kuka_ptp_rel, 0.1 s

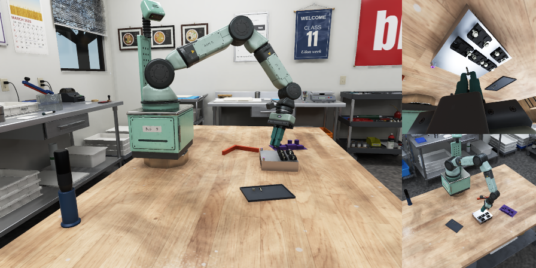R joints -22 58 -10 89 -11 54 -32, 464 30 91, -25 -36 -90, 82 -58 1, 8. Camera 391 -1065 372, -21 95 -22, 98 21 -2

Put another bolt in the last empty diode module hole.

PTP_REL {A1 -3.14, A2 3.14, A3 -0.95, A4 -4.44, A5 -3.17, A6 5.40, A7 -0.89}
GRIP(0.3)
